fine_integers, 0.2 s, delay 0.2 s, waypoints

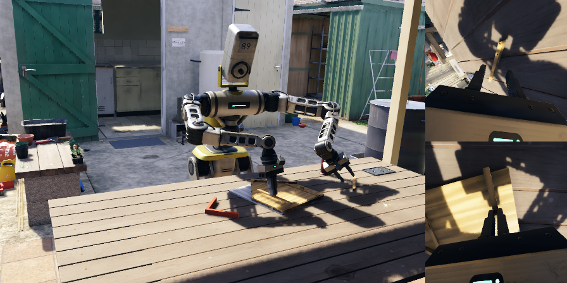R 498 -28 57, 25 7 -97, 28 -96 0, 7. L 440 414 52, 8 69 -72, -54 -57 -61, 44. Base. Camera 1786 -891 666, -88 40 -25, 41 91 3
49774,-2809,5667,-30532,-4311,-4005,666,43951,41431,5181,-22695,7118,1876,4412,0,0,0

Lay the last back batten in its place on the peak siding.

49743,-2882,5216,-30531,-4290,-4019,1,43915,41388,5194,-22696,7117,1872,4412,2,-1,-1
